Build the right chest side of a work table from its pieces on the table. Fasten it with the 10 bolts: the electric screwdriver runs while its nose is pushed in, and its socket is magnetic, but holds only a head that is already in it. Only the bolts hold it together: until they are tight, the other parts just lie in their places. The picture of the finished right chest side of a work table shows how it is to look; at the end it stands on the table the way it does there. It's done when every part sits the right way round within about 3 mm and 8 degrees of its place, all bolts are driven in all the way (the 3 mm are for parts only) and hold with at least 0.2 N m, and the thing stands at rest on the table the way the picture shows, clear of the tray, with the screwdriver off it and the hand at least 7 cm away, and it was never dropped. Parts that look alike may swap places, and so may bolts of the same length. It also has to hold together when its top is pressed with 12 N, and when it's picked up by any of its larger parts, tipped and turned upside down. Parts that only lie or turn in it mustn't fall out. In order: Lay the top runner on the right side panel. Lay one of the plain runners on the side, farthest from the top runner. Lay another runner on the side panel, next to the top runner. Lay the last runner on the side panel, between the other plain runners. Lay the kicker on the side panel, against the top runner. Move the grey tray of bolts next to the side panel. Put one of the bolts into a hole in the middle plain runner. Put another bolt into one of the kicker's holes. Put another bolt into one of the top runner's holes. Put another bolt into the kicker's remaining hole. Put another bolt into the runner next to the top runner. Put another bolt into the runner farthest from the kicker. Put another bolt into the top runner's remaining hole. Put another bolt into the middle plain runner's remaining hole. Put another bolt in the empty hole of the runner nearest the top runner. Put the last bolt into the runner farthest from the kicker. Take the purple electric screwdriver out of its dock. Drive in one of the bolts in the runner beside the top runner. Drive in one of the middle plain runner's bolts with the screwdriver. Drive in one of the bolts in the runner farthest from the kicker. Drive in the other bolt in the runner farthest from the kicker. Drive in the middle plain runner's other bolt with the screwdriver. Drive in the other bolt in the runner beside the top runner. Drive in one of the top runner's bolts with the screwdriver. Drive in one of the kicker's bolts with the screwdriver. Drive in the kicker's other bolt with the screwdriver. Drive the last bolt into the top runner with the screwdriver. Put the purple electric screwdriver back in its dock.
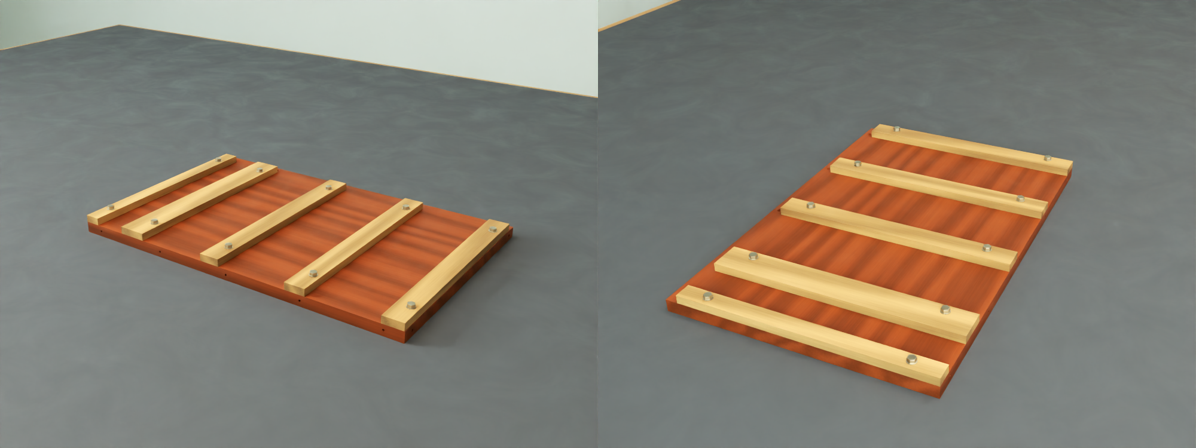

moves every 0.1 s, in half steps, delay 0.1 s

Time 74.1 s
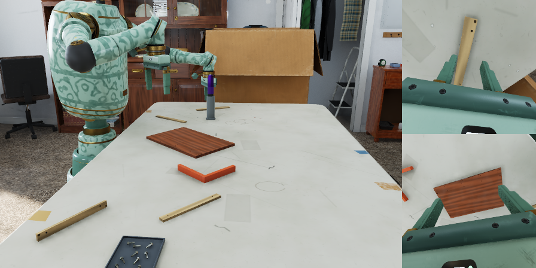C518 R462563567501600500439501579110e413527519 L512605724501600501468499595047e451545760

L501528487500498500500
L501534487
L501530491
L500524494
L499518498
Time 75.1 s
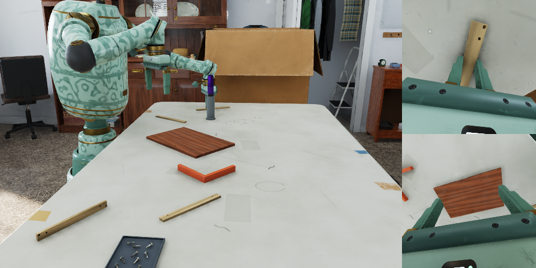C518 R462563567501600500439501579110e413527519 L512616721501600502468498595023e451550756

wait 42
R501498502499498498460 L498496501
R511494506493486494460 L498478501
R522488513487474488460 L498458501
R534484519484464481472 L499438498498500501500
R539482521482456477500 L496428495496500500500
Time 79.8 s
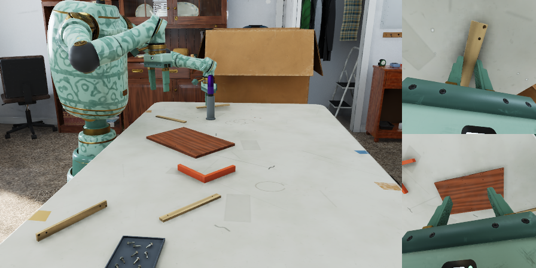C518 R465562568506600495432508572065e416528520 L512611721501600502468498595023e451548757

R540480525483454474500 L491426484493502499500
R541480527484454472500e522518517 L487428473488504496500
R541480527486452471500 L482434456478506494500
R542480528490452470500 L479440442471508492500
R541480531494454468500 L474448437468510491500
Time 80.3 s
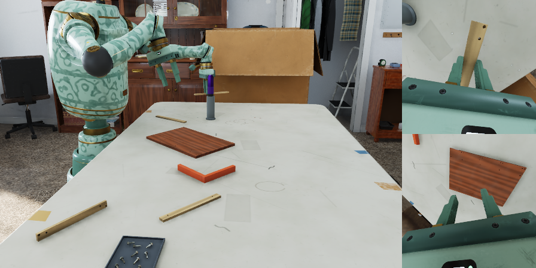C518 R477557574533594488413535535046e423532525 L509592715505600492470509595023e451541763

R539478532495454467500 L473452433466512490500
R533478534497454467500e485578536 L471454434462512492500
R528478536500454468500 L469454435463510493500
R523476536504454468500 L469454435463510493500
R519474537506452467500e465570542 L471454434463512493500
